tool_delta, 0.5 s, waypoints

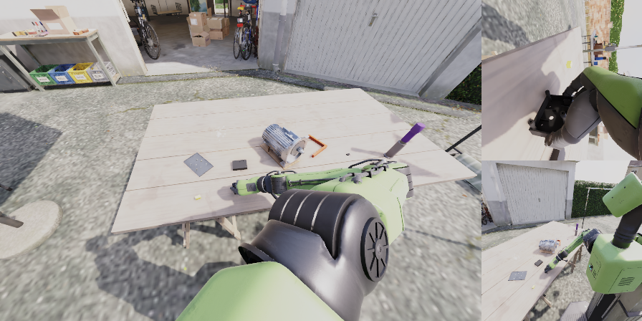R 5 650 394, -23 72 66, -95 -1 -33, 49, tips 16 5 125, 15 95 127, 6 43 66, -10 40 59. Base. Head -48 50. Camera 694, 0 77 64, 100 0 0

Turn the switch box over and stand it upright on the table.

R497500497501502499485t500505500i500496501m500501498r500501498 E500500
